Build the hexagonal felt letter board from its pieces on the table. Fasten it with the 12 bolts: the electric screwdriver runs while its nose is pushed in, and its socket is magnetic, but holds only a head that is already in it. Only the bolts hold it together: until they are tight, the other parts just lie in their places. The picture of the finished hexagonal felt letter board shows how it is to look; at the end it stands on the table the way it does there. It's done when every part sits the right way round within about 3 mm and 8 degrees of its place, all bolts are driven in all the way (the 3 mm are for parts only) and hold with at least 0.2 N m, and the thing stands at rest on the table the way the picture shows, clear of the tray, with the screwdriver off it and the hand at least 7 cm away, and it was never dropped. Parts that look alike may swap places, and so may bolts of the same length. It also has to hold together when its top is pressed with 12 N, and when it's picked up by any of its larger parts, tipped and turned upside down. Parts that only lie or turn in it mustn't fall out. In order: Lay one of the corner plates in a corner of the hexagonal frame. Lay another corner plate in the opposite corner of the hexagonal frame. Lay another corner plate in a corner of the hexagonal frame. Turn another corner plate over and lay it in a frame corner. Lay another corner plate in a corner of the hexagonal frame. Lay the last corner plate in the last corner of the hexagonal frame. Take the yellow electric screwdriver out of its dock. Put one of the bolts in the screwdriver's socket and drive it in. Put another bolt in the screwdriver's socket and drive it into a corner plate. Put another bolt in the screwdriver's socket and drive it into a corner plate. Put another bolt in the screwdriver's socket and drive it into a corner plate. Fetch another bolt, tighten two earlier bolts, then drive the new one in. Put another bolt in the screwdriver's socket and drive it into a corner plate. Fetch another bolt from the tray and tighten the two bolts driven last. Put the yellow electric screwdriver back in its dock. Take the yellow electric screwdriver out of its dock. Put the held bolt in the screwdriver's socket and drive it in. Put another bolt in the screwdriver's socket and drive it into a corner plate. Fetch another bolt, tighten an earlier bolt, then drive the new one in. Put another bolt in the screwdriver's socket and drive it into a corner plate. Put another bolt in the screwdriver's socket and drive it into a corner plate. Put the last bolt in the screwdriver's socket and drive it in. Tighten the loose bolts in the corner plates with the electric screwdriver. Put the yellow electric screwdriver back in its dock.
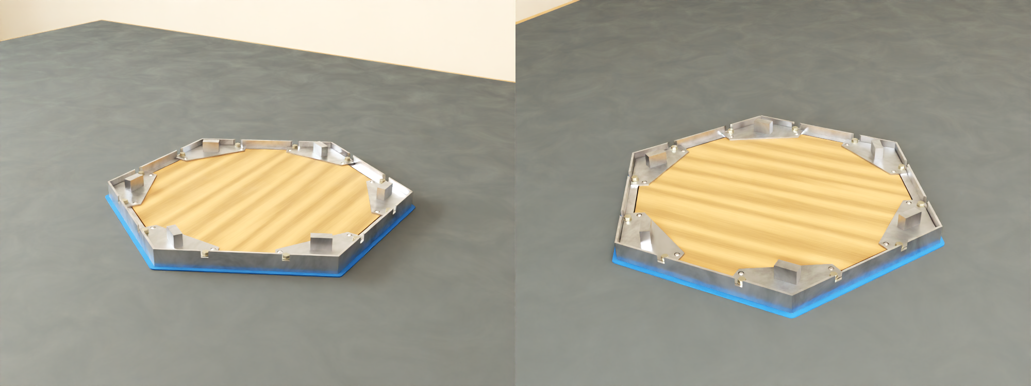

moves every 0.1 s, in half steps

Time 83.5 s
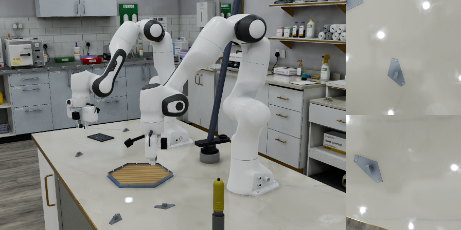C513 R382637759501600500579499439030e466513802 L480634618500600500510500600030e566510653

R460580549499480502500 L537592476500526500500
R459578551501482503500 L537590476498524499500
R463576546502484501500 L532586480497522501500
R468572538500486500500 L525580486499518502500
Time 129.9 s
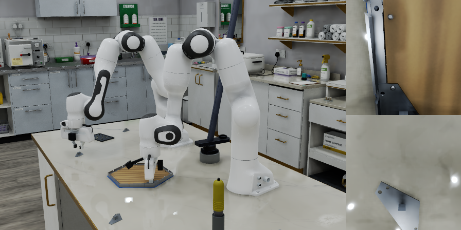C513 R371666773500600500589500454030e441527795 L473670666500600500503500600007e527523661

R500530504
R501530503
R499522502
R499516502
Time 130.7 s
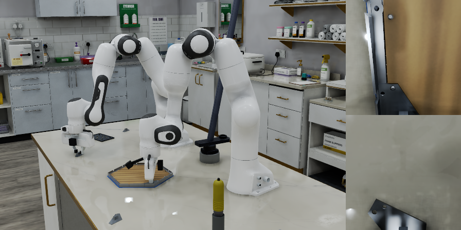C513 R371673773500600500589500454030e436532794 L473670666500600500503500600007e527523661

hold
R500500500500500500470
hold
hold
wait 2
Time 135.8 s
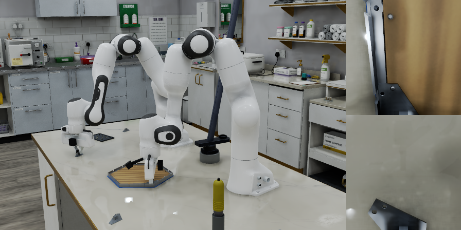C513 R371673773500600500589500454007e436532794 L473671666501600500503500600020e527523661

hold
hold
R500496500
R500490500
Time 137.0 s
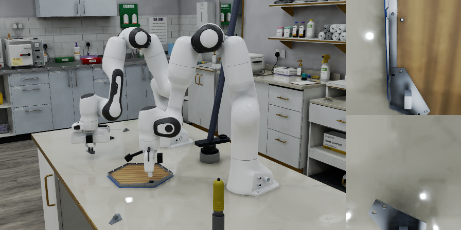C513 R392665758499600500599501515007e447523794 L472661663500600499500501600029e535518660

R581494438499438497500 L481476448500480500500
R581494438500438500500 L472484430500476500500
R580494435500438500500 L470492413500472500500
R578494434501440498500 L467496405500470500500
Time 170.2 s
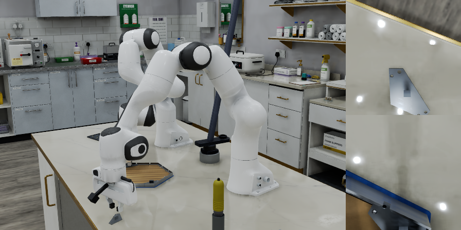C513 R444671720499600500504500600007e456525778 L445665589501600499425501567030e514535638

L500528504
L498528504501500503500
L498524504
L499516502
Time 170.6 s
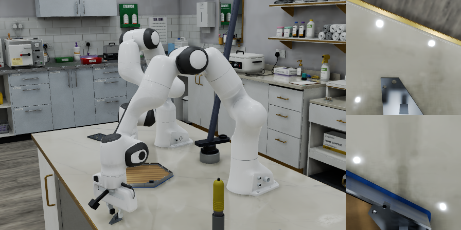C513 R444671720499600500504500600007e456525778 L445671590500600500425500567030e511539637

L500508500
L500506500
hold
hold
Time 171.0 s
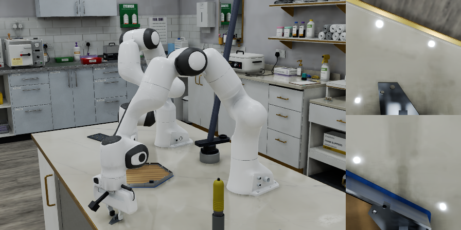C513 R444671720499600500504500600007e456525778 L445673590500600500425500567030e510539637

L500498500500500500470
hold
L500500500
hold
hold
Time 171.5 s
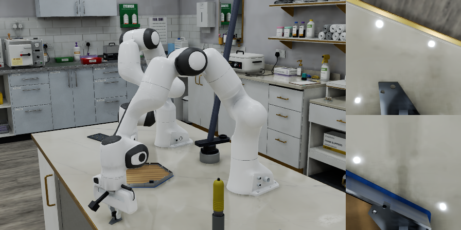C513 R444671720499600500504500600007e456525778 L445673590500600500425500567007e510539637

hold
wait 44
R500500500500500500515
R500500500500500500507
hold
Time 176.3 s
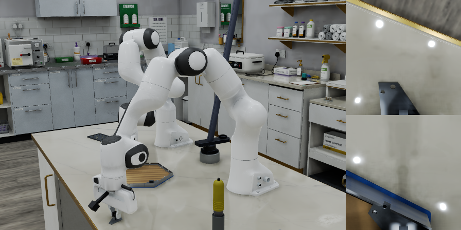C513 R444671720499600500504500600016e456525778 L445673590500600500425500567007e510539637

hold
hold
L500496500
L499490502500502500500
R500496500 L499480511500510500500
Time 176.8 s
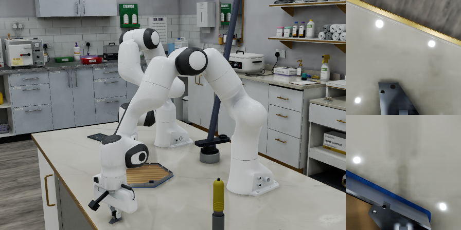C513 R444671720499600500504500600014e456525778 L445672590500600500426500567007e511539637

R500490500 L500474522500522500500
R498482499500502500500 L501474543500538500500
R497476501500504500500 L500476563500550500500
R488468505500514500500 L497482581498560499500
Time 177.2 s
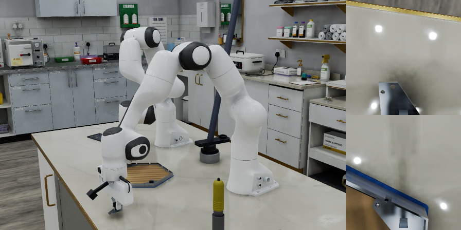C513 R444667720499600500505500600014e458523781 L445666599500600500447500585007e515533640

R478462509498526499500 L498488593500564500500
R465460516496540498500 L497494599501566498500
R454460524497550496500 L498492597501568498500
R444460528497558496500 L499492600500568500500
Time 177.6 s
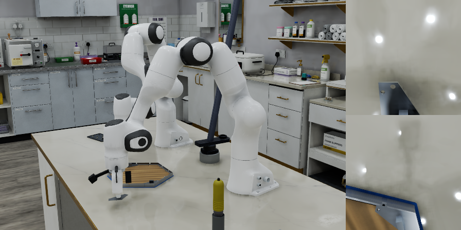C513 R437659724500600498533502594014e463518789 L444664620501600499495501600007e519529645

R438458534499562497500 L499490600502566501500
R436458542499564497500 L497492599501566498500
R434458547497564496500 L496492597500568500500
R433458554498562495500 L497492599502568501500
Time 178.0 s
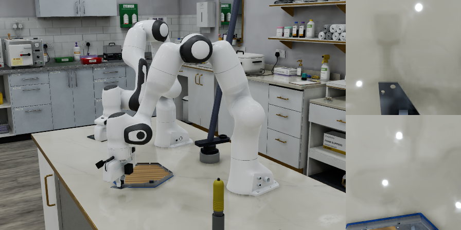C513 R423650732502600496573502568014e469514796 L444663642500600499546501589007e521527649

R431456562500562496500 L497492599502566501500
R432456569500564496500 L497496590501560498500
R433456576498564495500 L498504580501554498500
R434456583498562495500 L499510560500540500500
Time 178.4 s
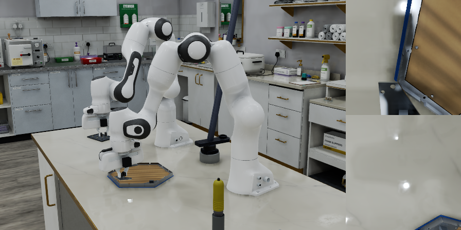C513 R408640747503600493597498525014e476511802 L443662661501600499581500558007e521527653

R436458591500562496500 L502514541502526501500
R443458601501562494500 L499512520502514501500
R448458608501562494500 L499512506
R454456614501562494500
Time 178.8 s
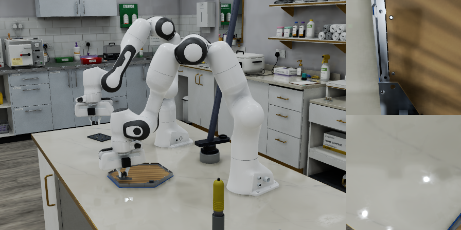C513 R396631769504599490597494477014e482510808 L443665667500600500588500547007e519528654

R461456617502564492500
R469458619500564491500
R480460620500562491500
R490458618503562490500
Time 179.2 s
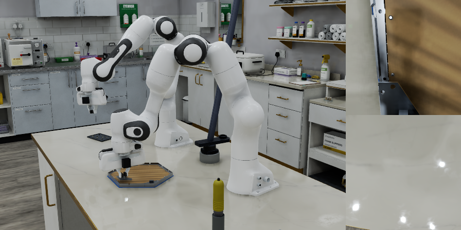C513 R389621795505599487575488434014e488510812 L443665667500600500588500547007e519529654

R497458617503562490500
R502458613503562490500
R509456607504562488500
R514456601502562487500
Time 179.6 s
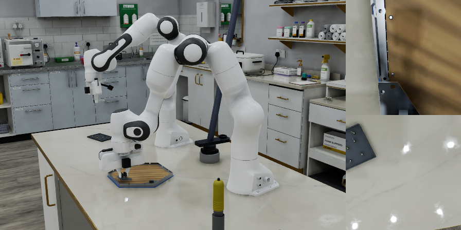C513 R390612819506599485534484407014e494510813 L443665667500600500588500547007e519529654

R519456597502562487500
R526458587502560487500
R528458577504560487500
R531458572504562487500
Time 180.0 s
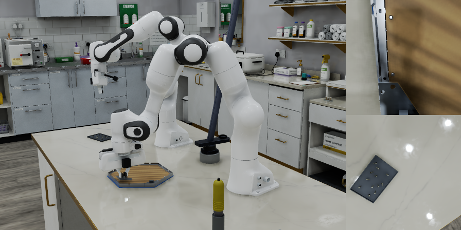C513 R395602838507598483486484402014e498510812 L443665667500600500588500547007e519528654

R531458567503562486500
R529458564503560486500
R523458561504560484500
R514456561504562484500
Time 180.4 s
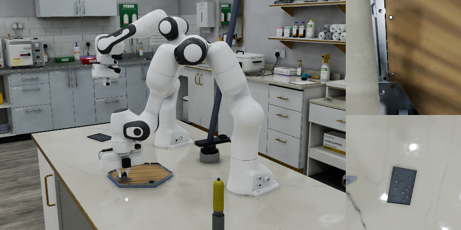C513 R401593852509598481441489420014e500511811 L443665667500600500588500547007e519528654

R504458563503560486500
R495464560503552486500
R489472553502542487500
R490482538502530492500
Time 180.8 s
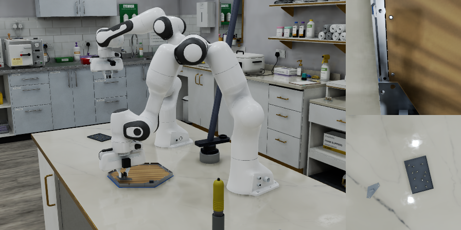C513 R401585865510597478413498450014e495510813 L443665667500600500588500547007e519528654

R493488523500518496500
R495496511
R498500504501500498500
hold
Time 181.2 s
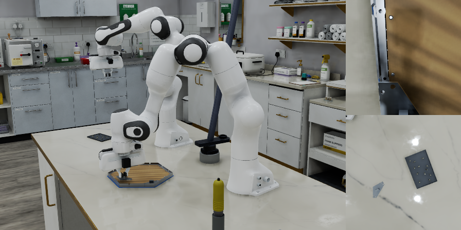C513 R400583868510597478409500458014e492510814 L443665667500600500588500547007e519528654

hold
hold
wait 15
L500502500
L499506502
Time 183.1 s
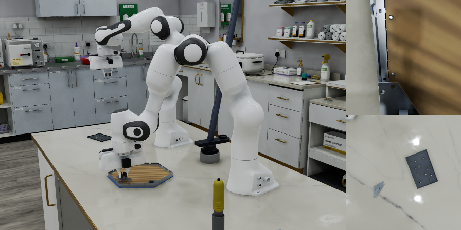C513 R400583868511597478410500457014e492510814 L443665667500600500588500547007e518529654

L499510502
L500510500
L500510500
L500508500
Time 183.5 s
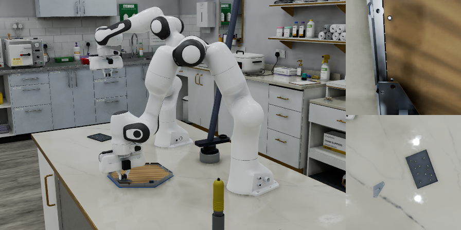C513 R400583868511597478410500457014e492510814 L443667667500600500588500547007e517530654

L500508500
L498506499
L498506499
L498506499
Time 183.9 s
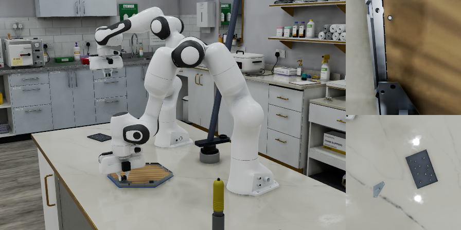C513 R400583868511597478410500457014e492510814 L443669667500600500588500547007e516531654

L499506497
hold
L501504498
L500504500
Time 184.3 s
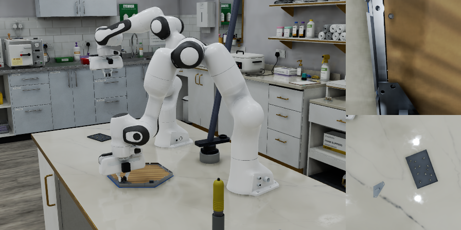C513 R400583868511597478410500457014e492510814 L443670667500600500588500547007e515531654

L500504500
L500502500
L500504500
hold
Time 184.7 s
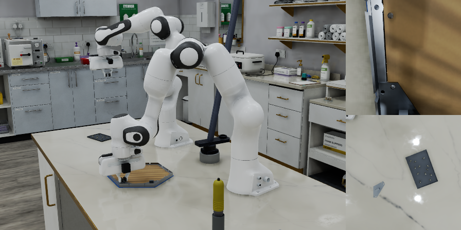C513 R400583868511597478410500457014e492510814 L443670667500600500588500547007e515532654

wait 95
L500502500500500500515
L500502500500500500507
hold
L500502500
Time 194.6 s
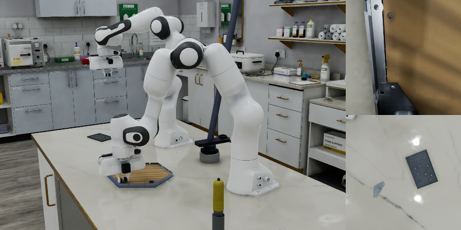C513 R400583868511597478410500457014e492510814 L443671667500600500588500547014e515532654

R500500500500500500516 L500500500
R503508504500504500500
R506520505503508499500
R512542513505516498500 L500496500
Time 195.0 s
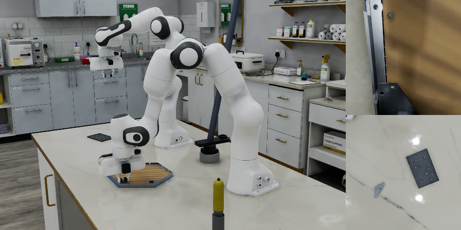C513 R401586869510597478408501460030e492510814 L443671667500600500588500547014e515532654

R516560517508524497500 L500492500
R521578524510532498500 L500484500
R527588527513536497500 L500478500
R528596530513540497500 L498470499
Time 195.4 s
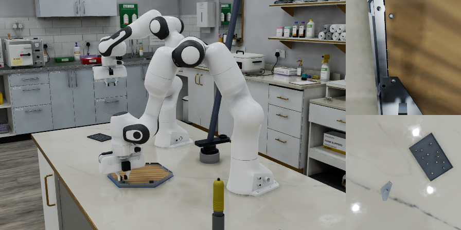C513 R405601874508598483402505482030e491510815 L443667667500600500588500547014e517530654

R526598529512540499500 L500464496498496499534
R528598530512540499500 L505464482499484497500
R529596528512538499500 L509468464501474498500
R529596528513538502500 L518478437499462497500
